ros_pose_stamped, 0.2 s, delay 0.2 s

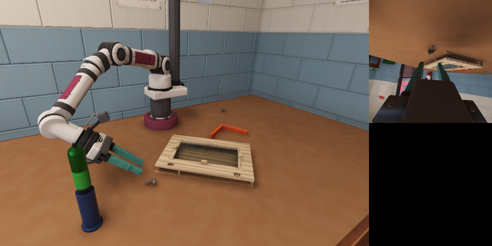R 386 -252 70, 32 75 -58, -92 40 0, 36. Camera 873 -397 426, -78 48 -40, 52 86 2
pose: {position: {x: 0.3859, y: -0.2520, z: 0.0698}, orientation: {x: -0.489, y: 0.742, z: 0.251, w: 0.383}}
gripper: {position: 0.0358}

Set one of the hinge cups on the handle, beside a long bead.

pose: {position: {x: 0.3854, y: -0.2515, z: 0.0631}, orientation: {x: -0.483, y: 0.745, z: 0.250, w: 0.387}}
